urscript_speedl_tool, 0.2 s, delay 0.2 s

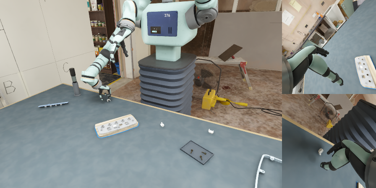R -252 509 991, -3 100 1, 81 2 59, 20, tips 12 17 105, 13 62 105, 6 37 62. L -98 179 722, 0 100 -1, 52 0 85, 81, tips 13 10 103, 18 -89 104, 3 -89 105. Base. Camera 549, -2 44 90, 100 4 0

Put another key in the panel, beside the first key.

speedl(in_tool([0.001, 0.001, 0.005, -0.02, -0.02, -0.04]), a=5) # right
rq_move(193) # right
set_thumb([0.000, 0.000, 0.000]) # right
set_index([0.000, 0.000, 0.000]) # right
set_middle([0.000, 0.000, 0.000]) # right
speedl(in_tool([0.000, 0.000, 0.000, 0.00, 0.00, 0.00]), a=5) # left
rq_move(0) # left
set_thumb([0.000, 0.000, 0.000]) # left
set_index([0.000, 0.000, 0.000]) # left
set_middle([0.000, 0.000, 0.000]) # left
set_base([0.000, 0.000, 0.00])
